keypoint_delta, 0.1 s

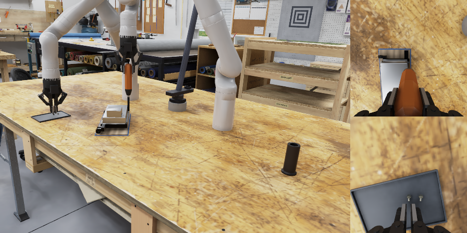R -552 402 1287, -1 100 1, 83 1 56, 6. L -207 204 1322, 0 100 0, 99 0 11, 32. Camera 1203, 1 31 95, 100 -5 0

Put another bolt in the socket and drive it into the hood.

R500503500496500498504500502 L500505500469500496532500503
